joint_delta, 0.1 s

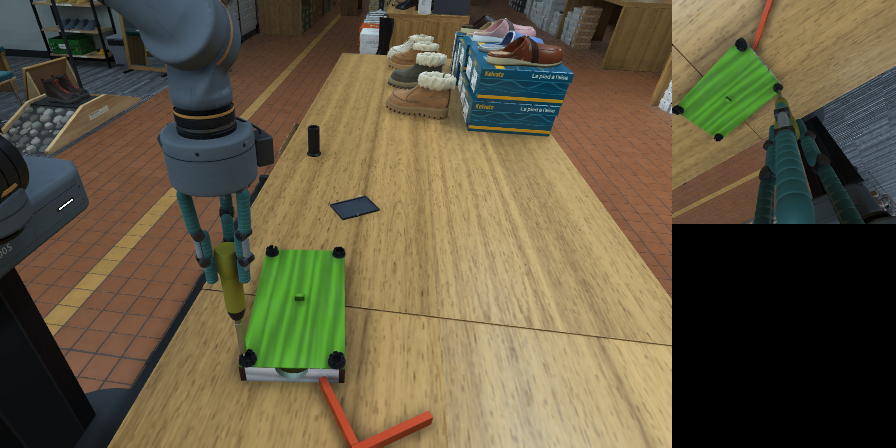R joints 23 -33 12 115 -18 63 -19, 500 -14 237, 0 -1 -100, 21 -98 1, 34. Torso joints 752. Base. Camera 705 -420 610, -12 81 -57, 99 16 2

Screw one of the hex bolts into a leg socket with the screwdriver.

R500500505507501487507491
